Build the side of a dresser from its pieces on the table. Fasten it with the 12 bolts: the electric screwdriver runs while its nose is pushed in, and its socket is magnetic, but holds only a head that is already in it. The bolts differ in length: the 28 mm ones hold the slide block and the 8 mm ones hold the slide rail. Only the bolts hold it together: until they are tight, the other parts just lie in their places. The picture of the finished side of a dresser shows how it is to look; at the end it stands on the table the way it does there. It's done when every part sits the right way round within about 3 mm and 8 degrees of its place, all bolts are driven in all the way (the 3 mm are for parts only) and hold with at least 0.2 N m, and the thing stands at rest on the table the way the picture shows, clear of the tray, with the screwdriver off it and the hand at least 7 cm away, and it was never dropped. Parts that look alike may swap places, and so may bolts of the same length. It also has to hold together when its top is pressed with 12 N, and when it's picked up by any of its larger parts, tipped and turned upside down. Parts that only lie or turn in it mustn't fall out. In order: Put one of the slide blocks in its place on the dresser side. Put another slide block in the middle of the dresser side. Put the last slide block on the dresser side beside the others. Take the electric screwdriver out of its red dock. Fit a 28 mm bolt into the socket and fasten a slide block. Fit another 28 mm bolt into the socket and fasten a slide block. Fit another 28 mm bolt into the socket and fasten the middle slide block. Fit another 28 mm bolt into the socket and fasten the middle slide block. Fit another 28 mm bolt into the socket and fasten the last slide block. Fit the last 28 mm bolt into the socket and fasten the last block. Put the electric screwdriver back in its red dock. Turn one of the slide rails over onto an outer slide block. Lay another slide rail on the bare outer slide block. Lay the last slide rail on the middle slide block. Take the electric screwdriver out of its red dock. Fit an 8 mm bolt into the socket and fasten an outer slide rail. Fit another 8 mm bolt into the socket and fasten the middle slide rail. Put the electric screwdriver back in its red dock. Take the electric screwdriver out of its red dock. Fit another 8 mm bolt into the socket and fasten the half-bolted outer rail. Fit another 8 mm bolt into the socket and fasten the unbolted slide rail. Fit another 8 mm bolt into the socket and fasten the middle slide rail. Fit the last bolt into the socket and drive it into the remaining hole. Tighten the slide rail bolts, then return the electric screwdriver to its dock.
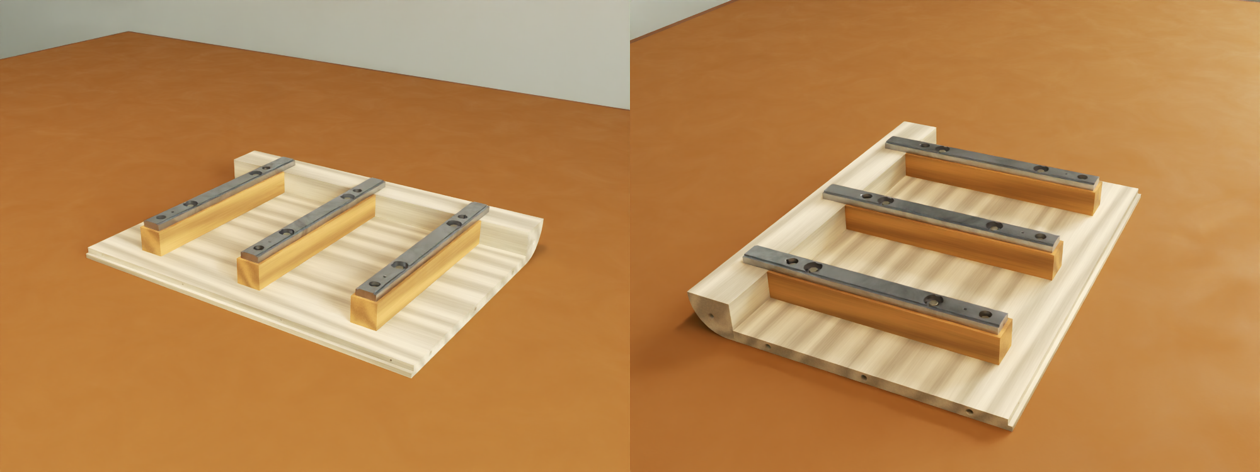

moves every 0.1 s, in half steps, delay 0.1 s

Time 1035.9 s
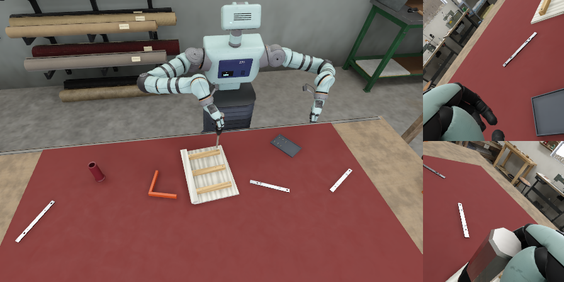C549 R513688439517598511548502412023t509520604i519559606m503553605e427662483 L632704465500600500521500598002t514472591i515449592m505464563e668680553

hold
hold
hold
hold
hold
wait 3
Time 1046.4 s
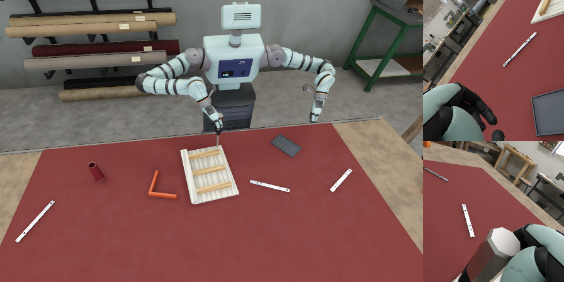C549 R512691442522597514548502412024t509520604i518558606m503553605e424664486 L632704465500600500521500598002t514472591i515449592m505464563e668680553

R499500502
R499502502
R499504502
R499506502t503519495
R499506502
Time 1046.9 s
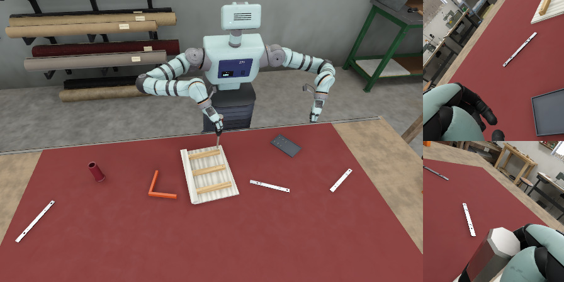C549 R512693442522597514548502412024t509520603i518558606m503553605e424665486 L632704465500600500521500598002t514472591i515449592m505464563e668680553

R498506504
R498504504
R499502502
R497502501
R497502501
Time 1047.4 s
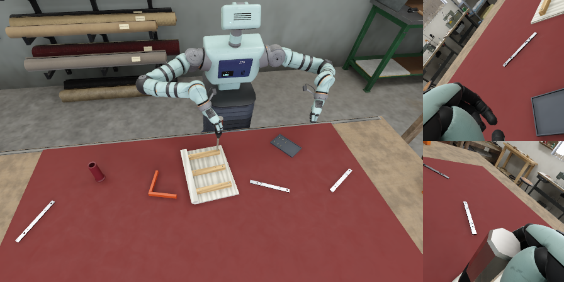C549 R512696442522597514548502412024t508520604i518558606m503553605e424667486 L632704465500600500521500598002t514472591i515449592m505464563e668680553

R499500502
R499500502
R497500501
R499494502
R499494502t505519494
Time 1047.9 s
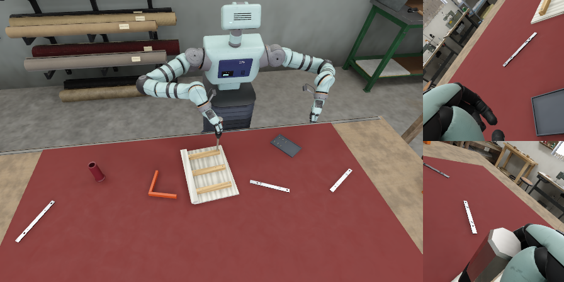C549 R512697442522597514548502412024t508520604i518558606m503553605e423667486 L632704466500600500521500598002t514472591i515449592m505464563e668680553

Rt505519495
hold
hold
hold
hold
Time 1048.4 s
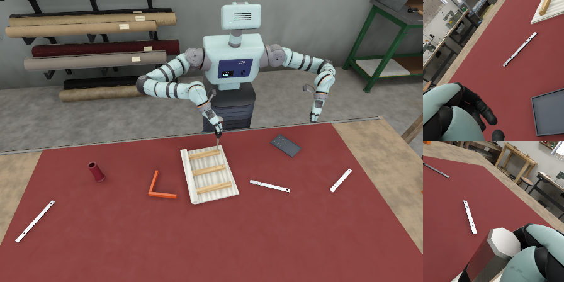C549 R512697442522597514548502412024t509520604i518558606m503553605e424667486 L632704465500600500521500598002t514472591i515449592m505464563e668680553

hold
Rt504518495
R499494502499500502500i499485496m500497499
Rt504517496i499486496
R500494504497500503500
R498494504495500506500t503516496m501498499
R498494504494500508500
R498494504494500508500i499487496
